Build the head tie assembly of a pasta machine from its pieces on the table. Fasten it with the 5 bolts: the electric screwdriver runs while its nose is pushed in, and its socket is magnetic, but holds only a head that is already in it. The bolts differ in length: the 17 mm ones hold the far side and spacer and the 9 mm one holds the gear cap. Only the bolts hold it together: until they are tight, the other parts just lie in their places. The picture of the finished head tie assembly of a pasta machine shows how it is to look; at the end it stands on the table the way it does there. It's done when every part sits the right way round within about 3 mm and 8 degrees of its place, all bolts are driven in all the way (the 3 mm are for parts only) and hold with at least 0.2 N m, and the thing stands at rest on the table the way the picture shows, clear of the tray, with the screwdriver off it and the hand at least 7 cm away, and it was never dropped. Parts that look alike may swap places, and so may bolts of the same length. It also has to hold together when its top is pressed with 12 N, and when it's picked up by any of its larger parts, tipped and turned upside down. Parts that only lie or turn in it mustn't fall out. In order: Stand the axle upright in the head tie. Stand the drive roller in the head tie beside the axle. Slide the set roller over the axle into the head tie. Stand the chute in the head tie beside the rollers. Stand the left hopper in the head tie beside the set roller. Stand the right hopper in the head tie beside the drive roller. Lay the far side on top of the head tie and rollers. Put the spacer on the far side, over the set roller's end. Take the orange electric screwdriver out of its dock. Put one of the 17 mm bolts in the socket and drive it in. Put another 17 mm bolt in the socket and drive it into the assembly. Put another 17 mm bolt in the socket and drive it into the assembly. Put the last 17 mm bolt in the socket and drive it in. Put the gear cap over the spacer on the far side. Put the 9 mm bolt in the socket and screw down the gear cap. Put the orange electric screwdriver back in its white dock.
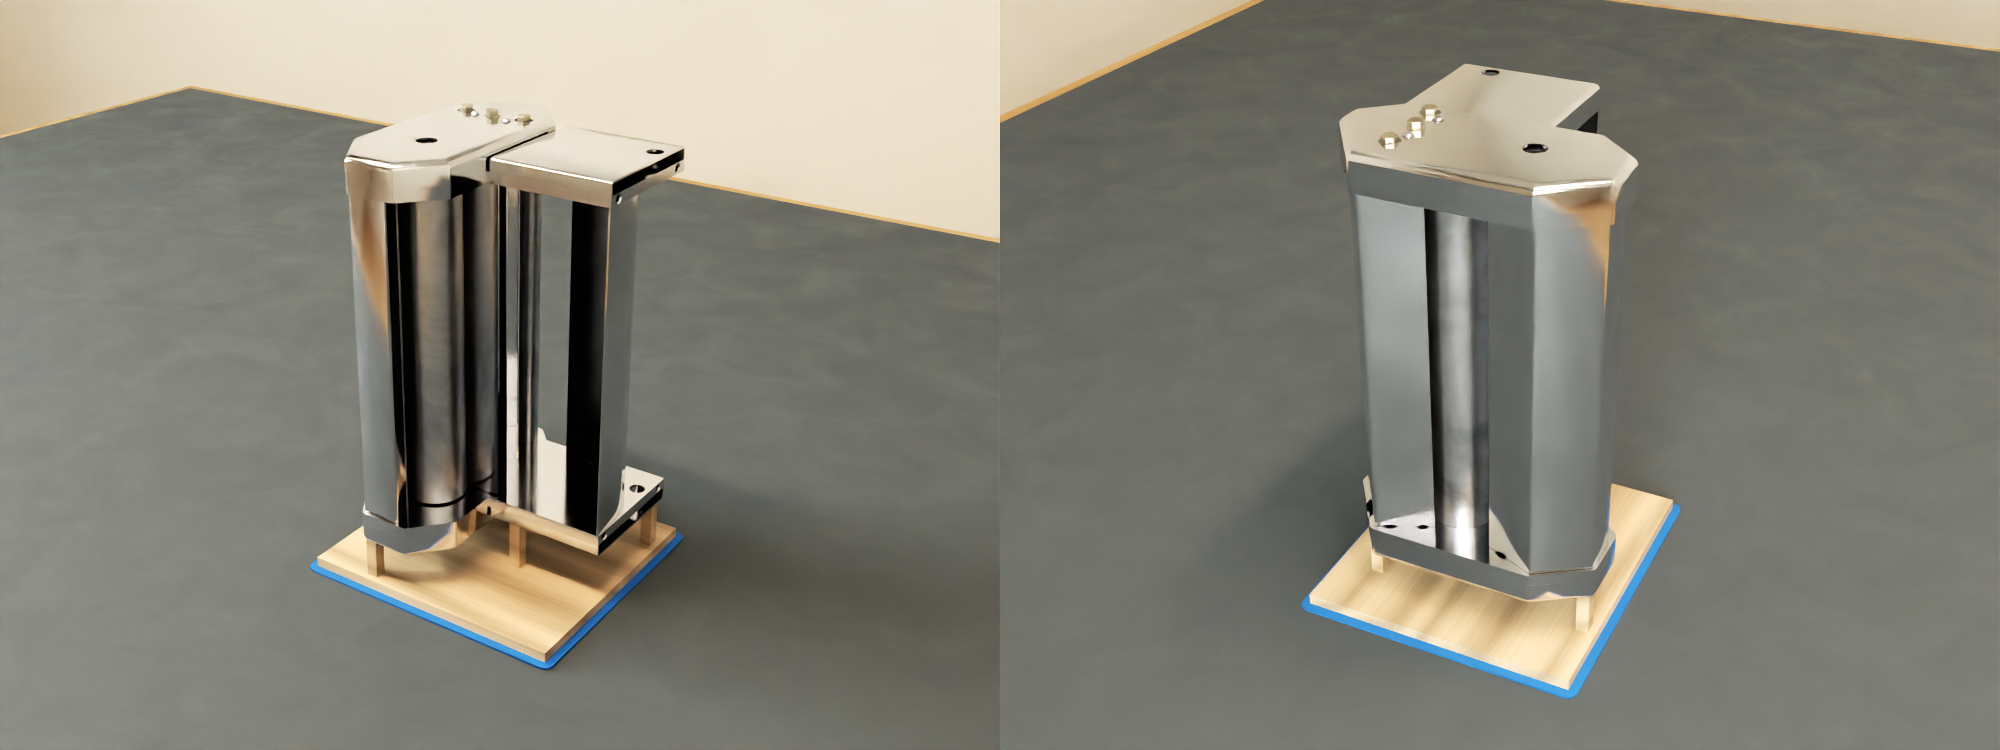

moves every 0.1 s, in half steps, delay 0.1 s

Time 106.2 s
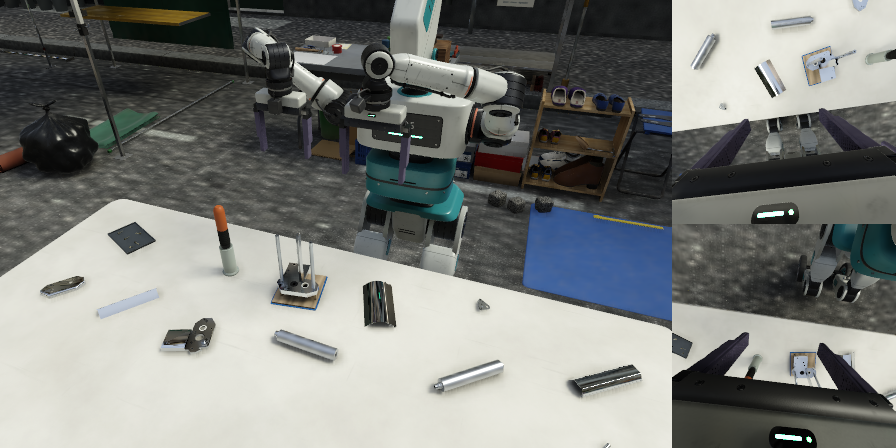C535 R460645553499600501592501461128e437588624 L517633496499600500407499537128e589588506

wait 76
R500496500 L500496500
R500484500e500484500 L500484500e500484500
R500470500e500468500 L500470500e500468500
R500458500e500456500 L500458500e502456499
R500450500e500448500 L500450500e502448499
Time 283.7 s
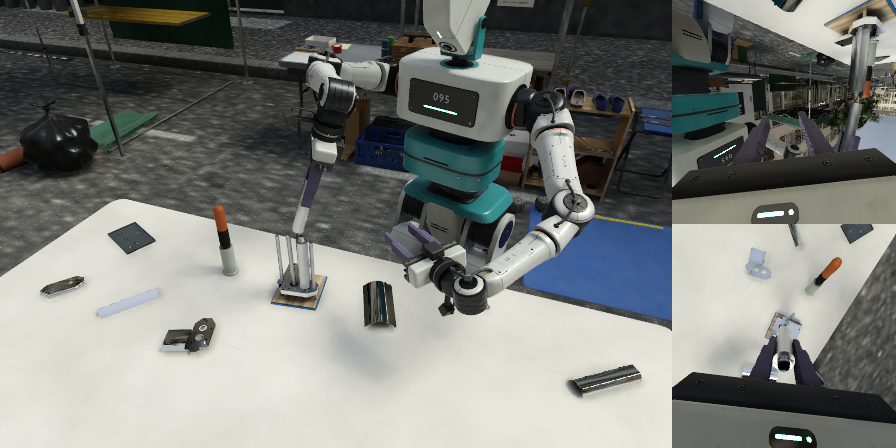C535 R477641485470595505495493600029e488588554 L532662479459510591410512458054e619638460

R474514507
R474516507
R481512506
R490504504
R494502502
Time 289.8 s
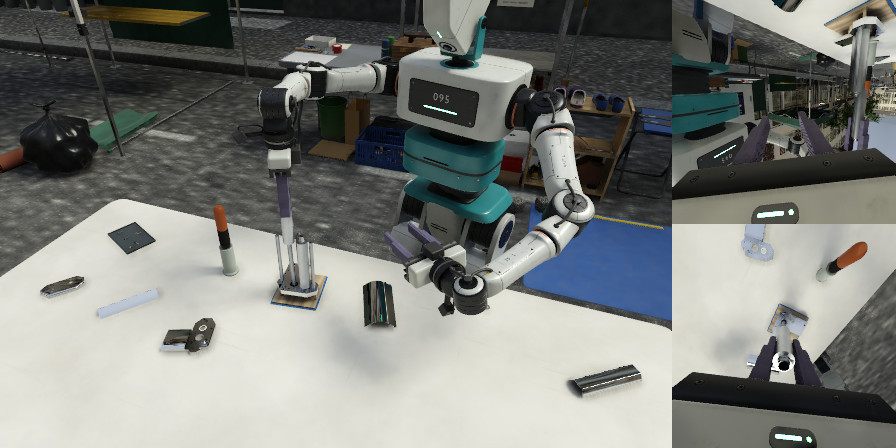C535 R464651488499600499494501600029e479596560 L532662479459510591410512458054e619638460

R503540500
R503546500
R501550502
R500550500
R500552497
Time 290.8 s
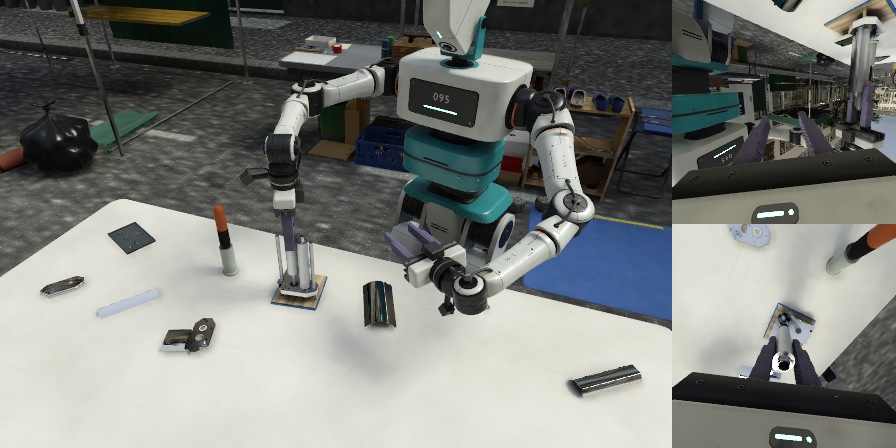C535 R465678488500600499494501600029e476609562 L532662479459510591410512458054e619638460

R503532497
R503522497
R500516497
R500518497
hold
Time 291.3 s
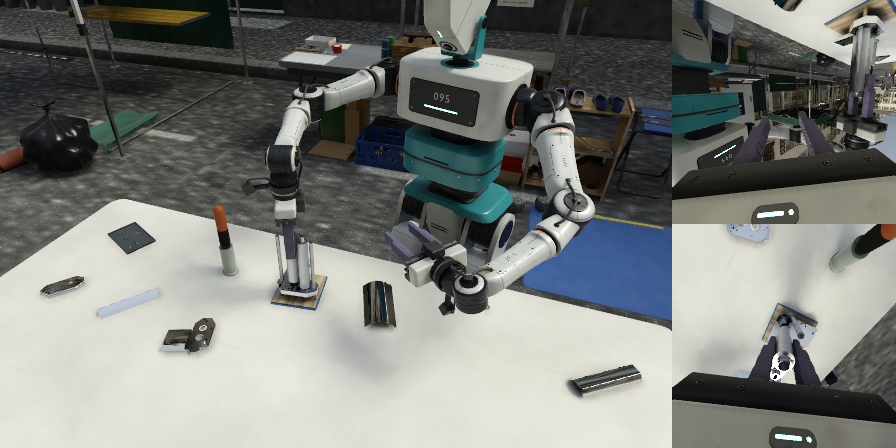C535 R465683488500600499494501600029e477612561 L533662479459510591410512458054e619638460

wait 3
R502520499
R503524497
R503528497
R502532499
R502536499
R500502497
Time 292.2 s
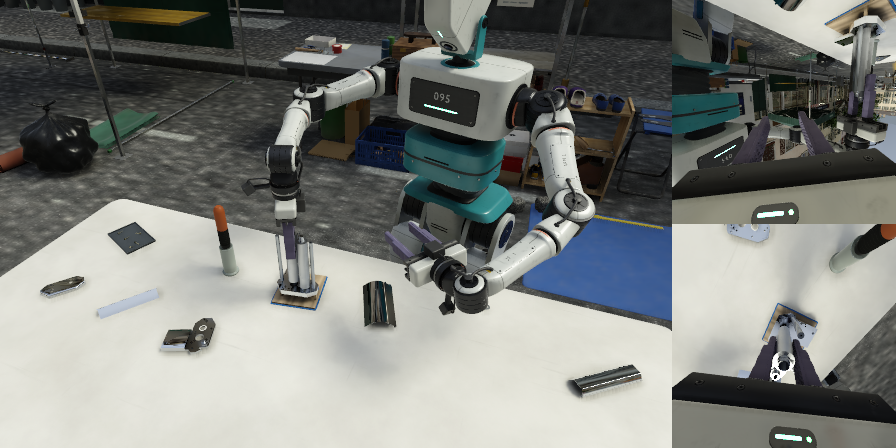C535 R465683488499600499495501600029e477612561 L533662480459510591410512458054e619638460

hold
R500500497499500498500
hold
hold
hold
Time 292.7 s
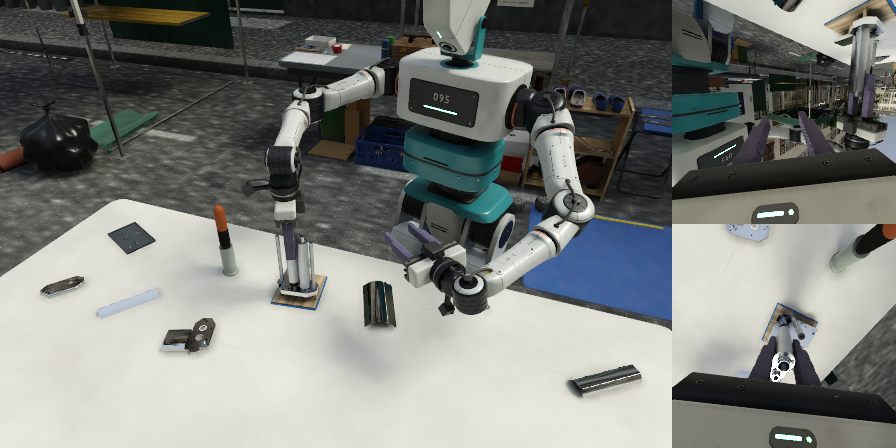C535 R465683488500600499494501600029e477612561 L532662479459510591410512458054e619638460

hold
R502498499
hold
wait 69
R502498499
R503496500496498498500
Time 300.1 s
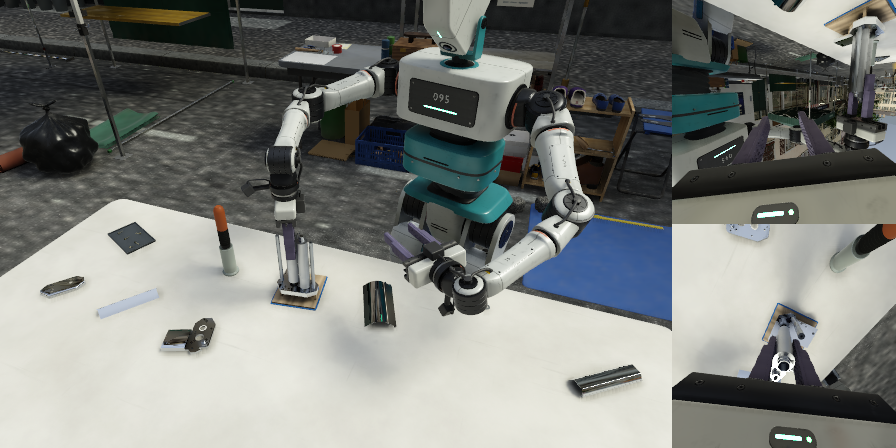C535 R465683488500600499494501600029e477612561 L532662479459510591410512458054e619638460

hold
hold
hold
R502500499
R502502499
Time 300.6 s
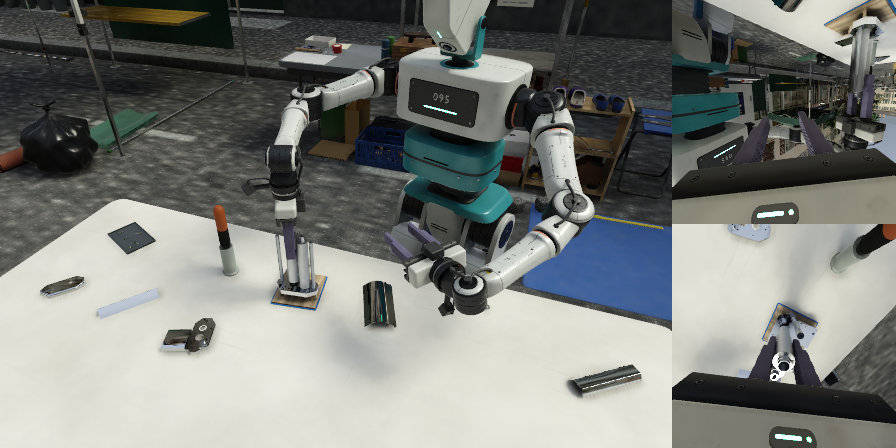C535 R465683488500600498494502600029e476612562 L532662479459510591410512458054e619638460

R502504499
R502506499
R503506497
R503506497
R503506497
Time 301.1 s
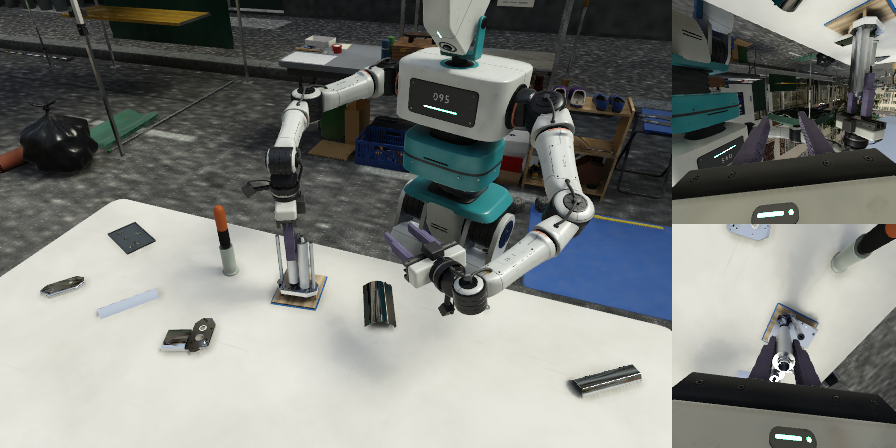C535 R465684488500600499494501600029e476613562 L532662479459510591410512458054e619638460

R502506499
hold
hold
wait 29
R504500499497500497500
R504500499499500496500
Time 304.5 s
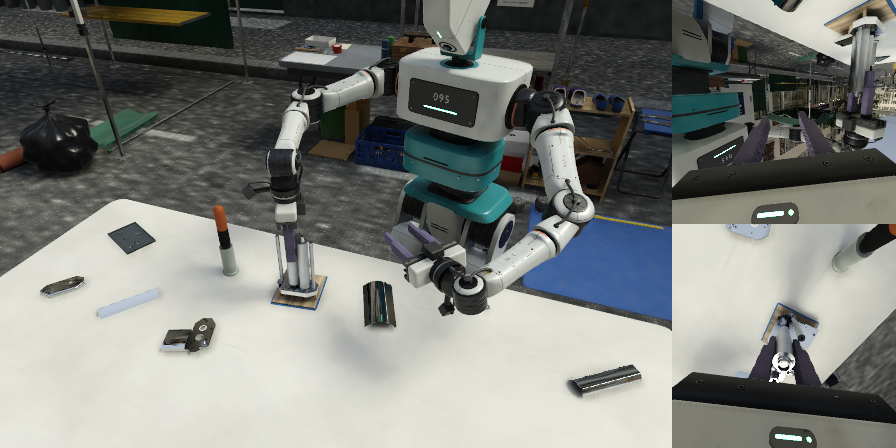C535 R465685488500600498494502600029e476613562 L532662479459510591410512458054e619638460

R504504499
R504508499
R504510499
R505508496
R505508496
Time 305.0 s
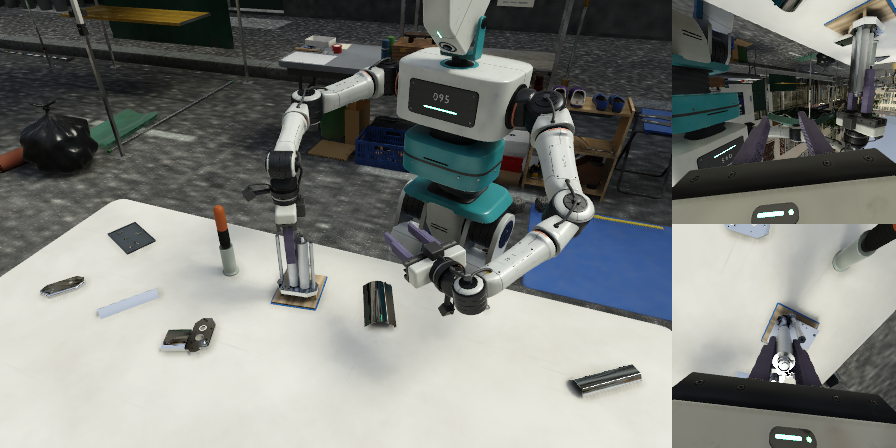C535 R465687488500600498494502600029e476614562 L532662479459510591410512458054e619638460

R506508498
hold
R503506497496500495500
hold
hold
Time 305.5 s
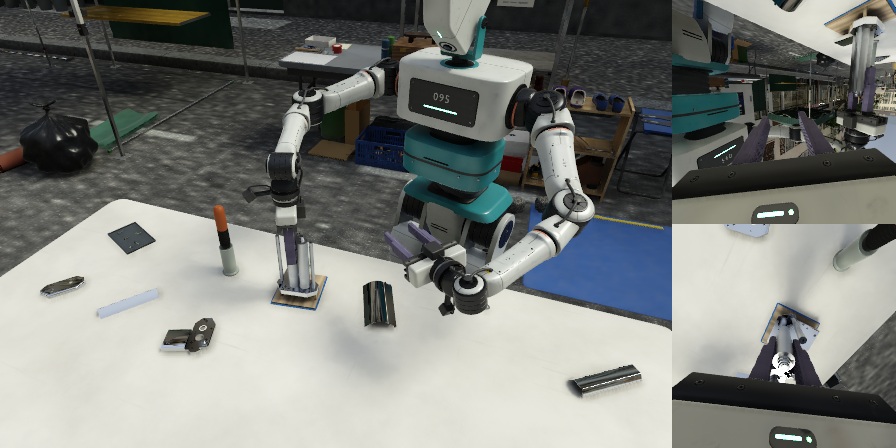C535 R465687488500600499494501600029e477614561 L532662479459510591410512458054e619638460

hold
R506506498497500497514
R506508498497500497506
hold
hold
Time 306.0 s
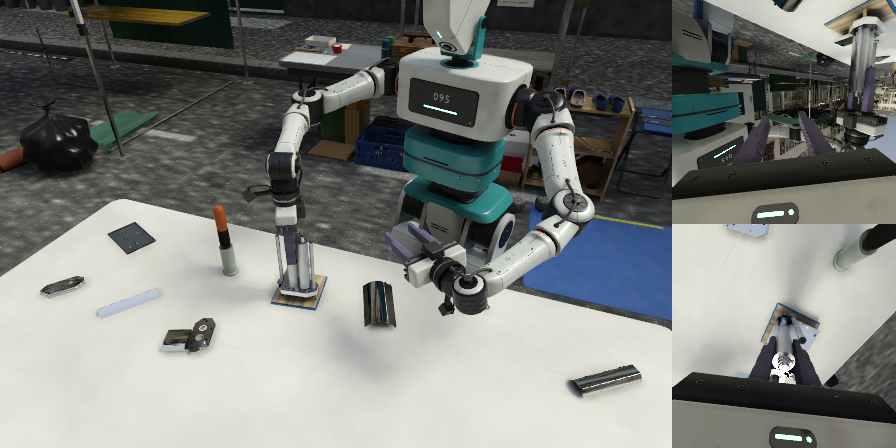C535 R466688488501600498494502600040e477614562 L532662479459510591410512458054e619638460

hold
hold
hold
hold
hold
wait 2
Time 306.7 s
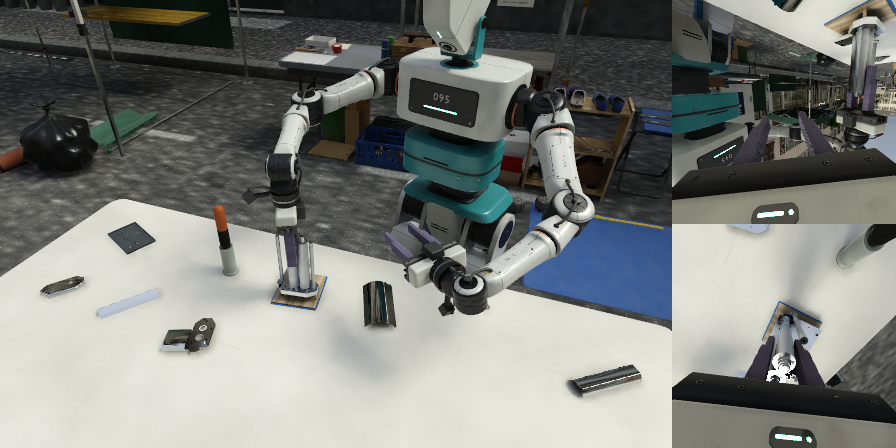C535 R466688488502600497494503600035e476615562 L532662479459510591410512458054e619638460

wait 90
R500498500 L500502500497500500540
R500482500 L494514502487504498540
R500462500 L488528505473508497540
R498444501 L487534506468510496540
R500432503 L488532505466512495540
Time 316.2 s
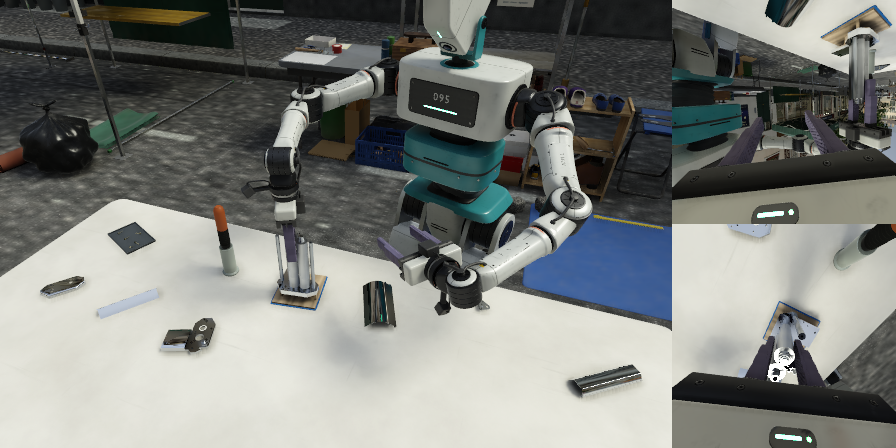C535 R466683488502600497494503600035e476613562 L531666480463523590409508460088e617636460

R501432502 L490530504466512495526
R501440502 L489528502465510496500
R500452500 L489528499465510496500
R500466500 L490526498465510496500
R500482500 L492524499466510495500
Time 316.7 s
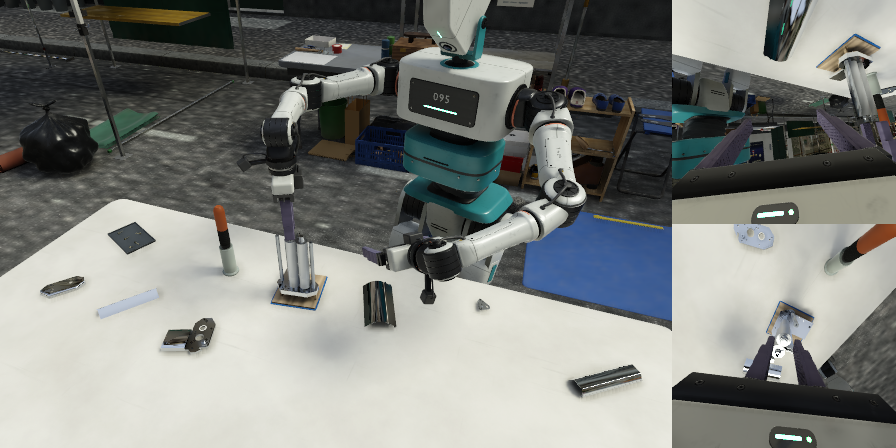C535 R466666488502600497494503600035e476605563 L528674480474553581405500469120e612629459

L492522499468510496500
L490522498466510498500
L490524495465510496500
L490524495466510495500
L492524497466510495500
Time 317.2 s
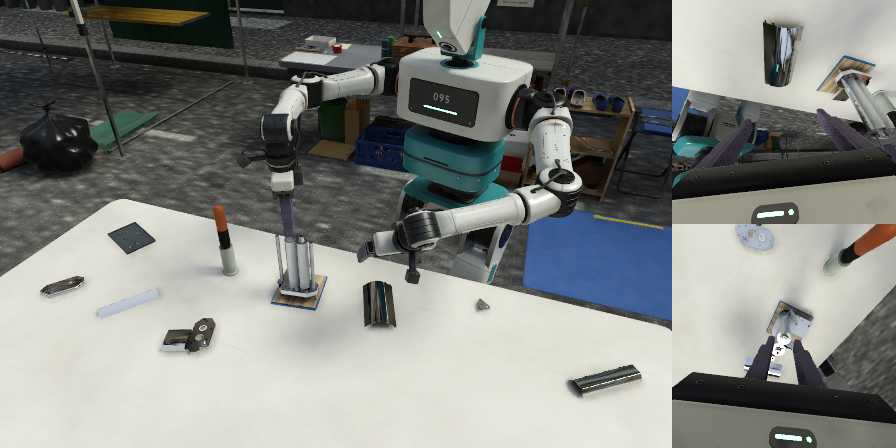C535 R466665488502600497494503600035e476604563 L525680479484577561402496479120e608622458

L492526497466510495500
L495526497468510496500
L493524495466510498500
L493526495465510496500e478474506
L493528495466510495500
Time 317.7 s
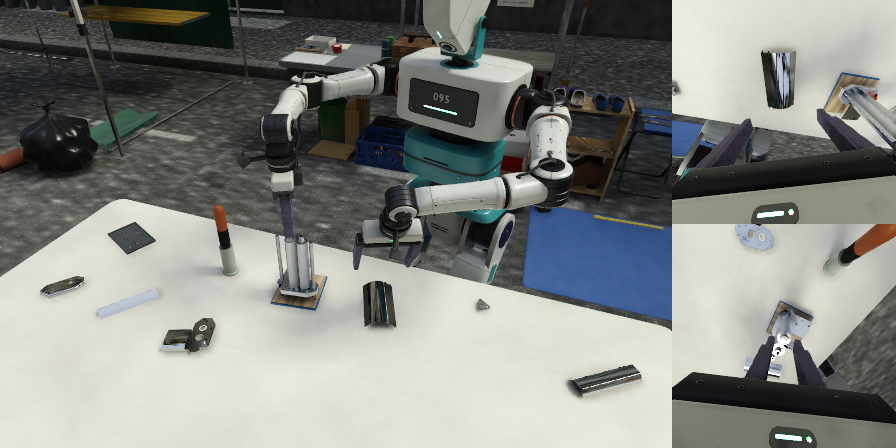C535 R466665488502600497494503600035e476604563 L523687478492593535401495491120e603617459

L493532495466510495500
L496538493466510495500
L496540493468510496500
L498540494475508498500
L499538496486506499500
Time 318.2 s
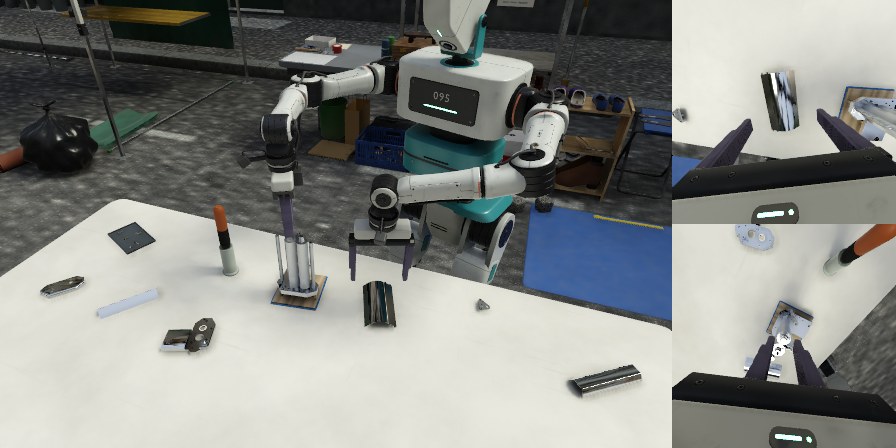C535 R466665488502600497494503600035e476603563 L522697476498600505400498501120e595613462

R500500500 L500524497494502500500
hold
hold
hold
hold
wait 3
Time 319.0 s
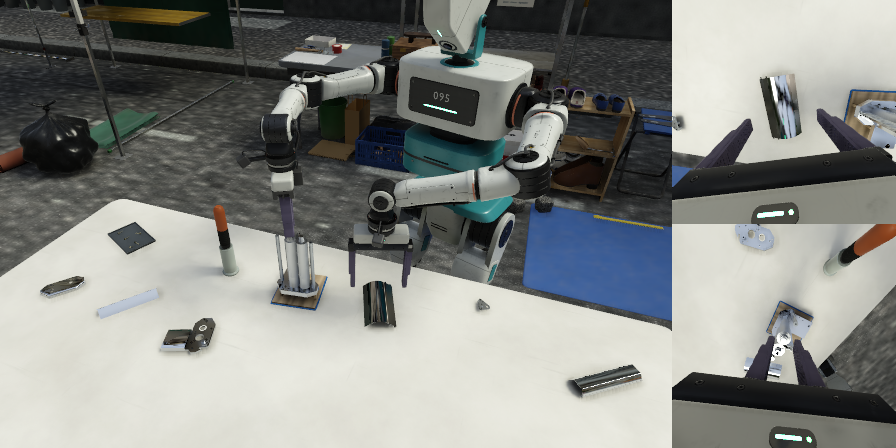C535 R466665488502600497494503600035e476603563 L522701475499600500400499503120e593615463

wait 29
L500500497500500500460
L499502474500500500460
L495504446500500500460
L494502420
L494500407499498498460
L496514413497498500460
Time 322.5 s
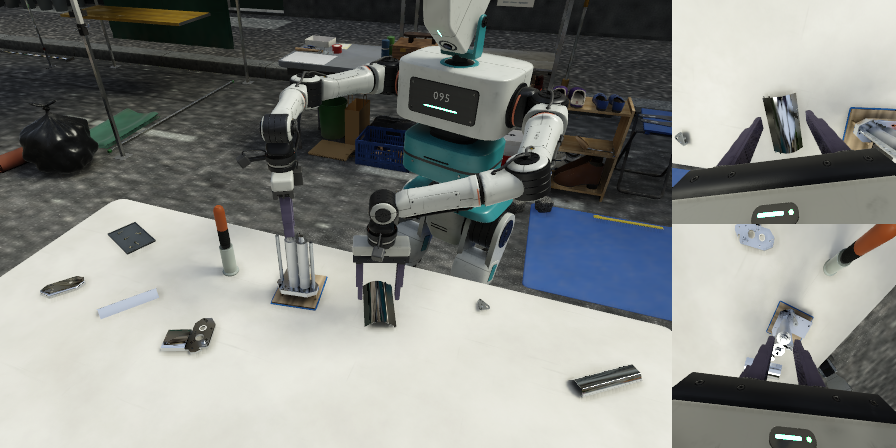C535 R466665488502600497494503600035e476603563 L521701462499600501400499503080e594616463

L498534430497498500460
L497542457498500501460
L497538484498500501461
L499524498
L500508500
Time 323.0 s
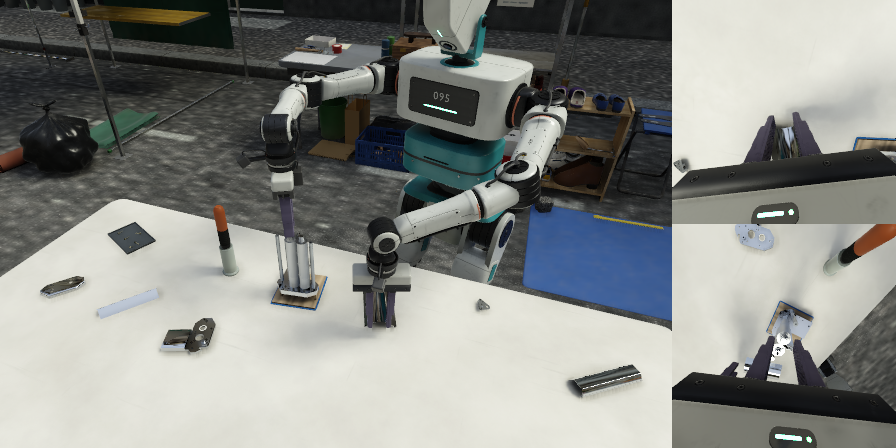C535 R466665488502600497494503600035e476603563 L520710449499600500400499502033e591621465

hold
hold
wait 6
L500504500
L500518500
L498532501
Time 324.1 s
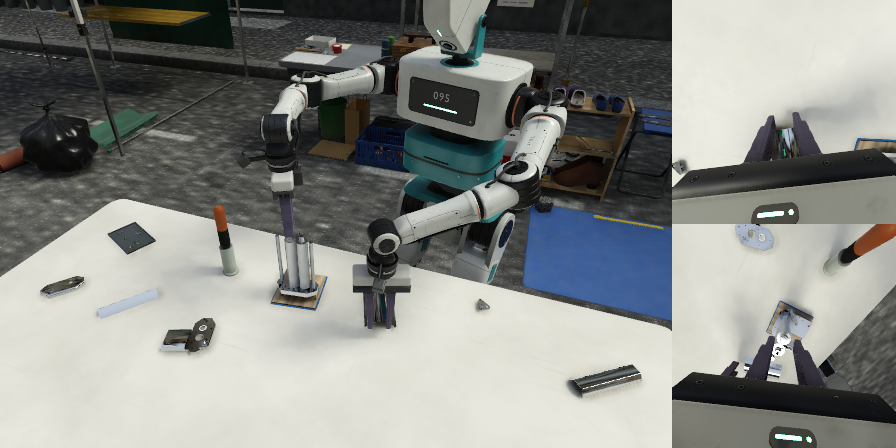C535 R466665488502600497494503600035e476603563 L520711449499600499400499502033e591622465

L497532503
L498526504
L500518503
L498512504
L499506514
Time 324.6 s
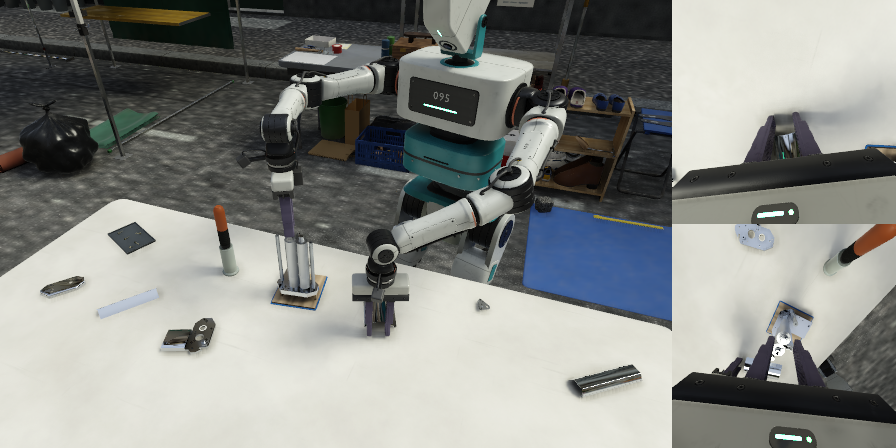C535 R466665488502600497494503600035e476603563 L520718450499600499400499502033e589626467

L499502527502500499500
L498500534502504499500
L496500541500510500500
L497500548500512500500
L497502555500514500500
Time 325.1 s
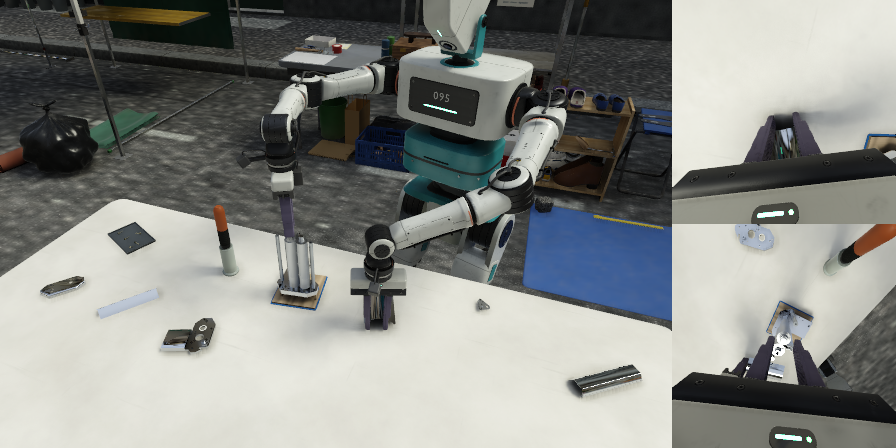C535 R466665488502600497494503600035e476603563 L519719457500600500400500505033e589626467

L496502556500514500500
L496500559500516500500
L498500562502516499500
L502500564502516499500e491492502
L504500565500516500500
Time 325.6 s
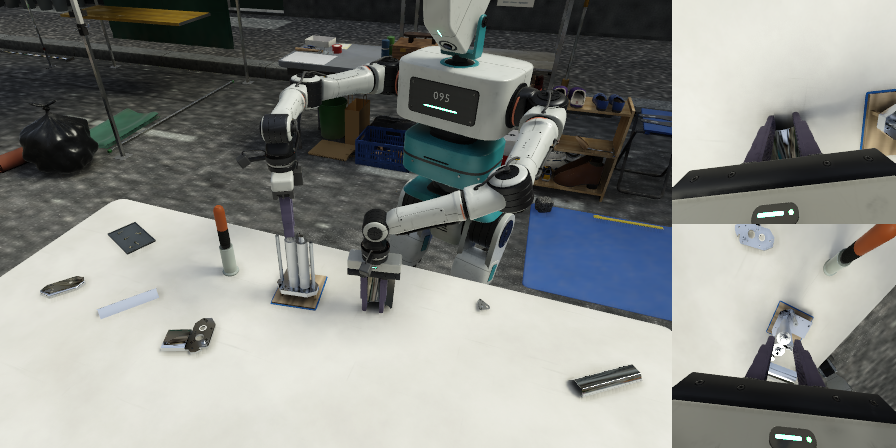C535 R466665488502600497494503600035e476603563 L518719473500600500402500519033e588625468

L504500565501516502500
L503500561503514500500
L506502556502512499500
L507502547502512499500
L506502537500510500500
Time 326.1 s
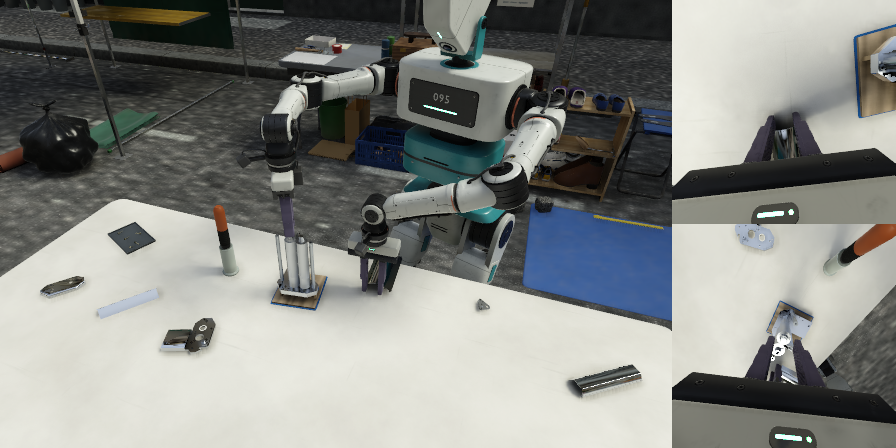C535 R466665488502600497494503600035e476604563 L519719490499600500406499533033e586624469

L503502519500506500500
L500498503
L500488497
L500478497
L502472499
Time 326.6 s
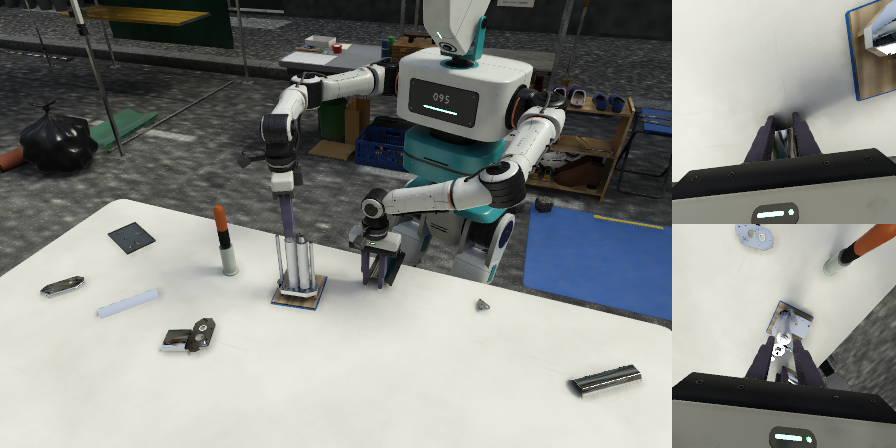C535 R466665488502600497494503600035e476604563 L520718495499600500407500538033e585624469

L502470499
L499482498
hold
hold
hold
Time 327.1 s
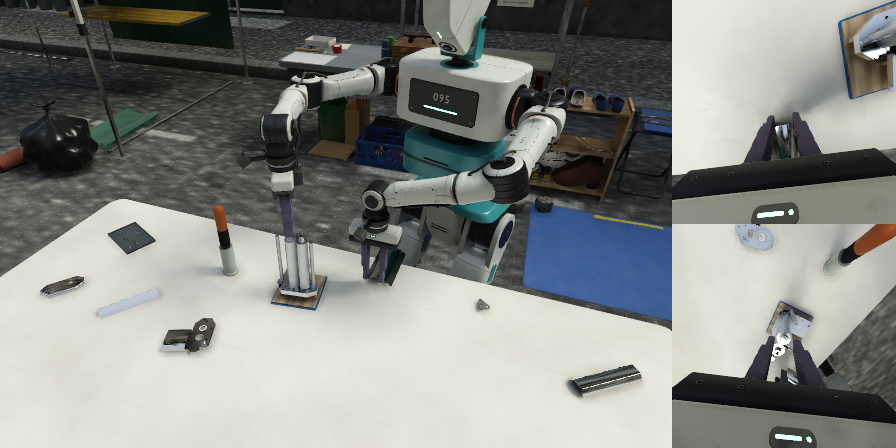C535 R466665488502600497494503600035e476604563 L520713495499600500407499538033e585621468

hold
L500486500500500500540
L502462499500500500540
L502448499500500500540
L500450500500500500540
L500462500500500500540
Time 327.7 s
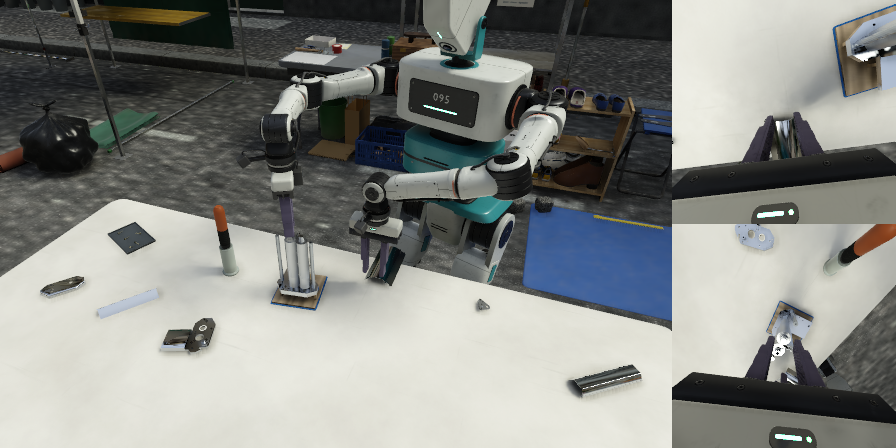C535 R466665488502600497494503600035e476604563 L520706495499600500407499538047e586617467

L500476500500500500540
L500490500502500499540
L500498500502500499540
L500500500500500500521
hold
